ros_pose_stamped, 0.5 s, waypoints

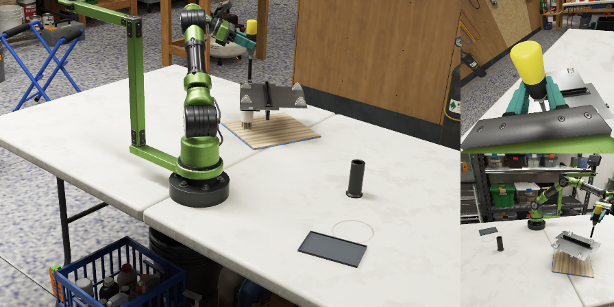R 500 231 1049, 59 -70 -40, -77 -64 1, 35. Camera -1131 -1054 1618, 69 58 -43, 65 -76 3
pose: {position: {x: 0.5002, y: 0.2308, z: 1.0490}, orientation: {x: 0.760, y: -0.352, z: 0.494, w: 0.234}}
gripper: {position: 0.0346}

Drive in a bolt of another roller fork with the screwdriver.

pose: {position: {x: 0.5049, y: 0.2338, z: 1.0446}, orientation: {x: 0.760, y: -0.350, z: 0.496, w: 0.232}}
gripper: {position: 0.0247}
